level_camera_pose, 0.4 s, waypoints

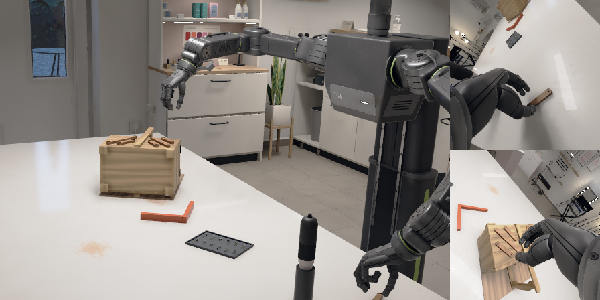R -147 349 1818, 0 100 0, -78 0 -62, 17, tips 12 25 105, 20 53 105, 5 54 105, -8 34 56, -17 33 50. L 341 583 1103, 0 100 0, 84 0 -54, 29, tips 12 -19 104, 20 -60 105, 5 -60 105, -8 -34 55, -18 -33 50. Base. Camera 622, 1 26 97, 100 -4 0
R463587704500600500422500438017t500500500i500500500m500500500r500500500l500500500 L585646526500600500584500446029t500500500i500500500m500500500r500500500l500500500 B500500500

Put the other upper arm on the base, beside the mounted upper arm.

Rt500499500i500499500 L585653526500600500584500446029t501501500
